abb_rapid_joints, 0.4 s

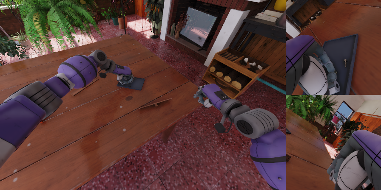R joints 40 42 -20 117 38 -35 6, 551 -148 77, 48 27 -84, 73 42 55, 0, tips 21 44 81, 17 48 125, 7 44 75, -10 40 66. L joints 84 36 -48 56 91 -60 -57, 639 216 -3, 5 -8 -100, -54 84 -9, 0, tips 17 -40 104, 19 -54 106, 7 -45 63, -10 -43 56. Torso joints 361. Base. Head 13 50. Camera 181 17 475, 63 14 -77, 22 -97 0
T_ROB_R: MoveAbsJ [39.8,41.9,-19.9,116.6,38.4,-34.8,5.5], vmax, fine, tool0;
T_ROB_R: g_MoveTo 0.0;
T_ROB_R: Set_thumb [20.7,44.2,80.6];
T_ROB_R: Set_index [17.2,47.8,124.5];
T_ROB_R: Set_middle [6.6,43.6,74.5];
T_ROB_R: Set_ring [-9.9,39.9,65.7];
T_ROB_L: MoveAbsJ [83.5,35.5,-48.3,56.3,90.7,-59.9,-57.1], vmax, fine, tool0;
T_ROB_L: g_MoveTo 0.0;
T_ROB_L: Set_thumb [17.5,-40.0,104.1];
T_ROB_L: Set_index [19.1,-53.6,106.4];
T_ROB_L: Set_middle [6.5,-44.7,63.1];
T_ROB_L: Set_ring [-10.0,-42.9,55.8];
Set_torso [360.6];
Set_base [0.0,0.0,0.0];
Set_head [12.9,50.1];

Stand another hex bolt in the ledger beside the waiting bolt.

T_ROB_R: Set_thumb [20.7,44.4,80.7];
T_ROB_R: Set_index [17.2,47.5,124.6];
T_ROB_R: Set_middle [6.6,43.7,73.7];
T_ROB_L: MoveAbsJ [83.6,35.8,-48.3,56.8,90.6,-60.1,-56.8], vmax, fine, tool0;
T_ROB_L: g_MoveTo 0.3;
T_ROB_L: Set_thumb [17.5,-42.0,104.1];
T_ROB_L: Set_index [20.0,-50.8,105.8];
T_ROB_L: Set_middle [6.5,-44.7,65.2];
T_ROB_L: Set_ring [-10.0,-41.9,57.8];
Set_head [12.8,50.1];
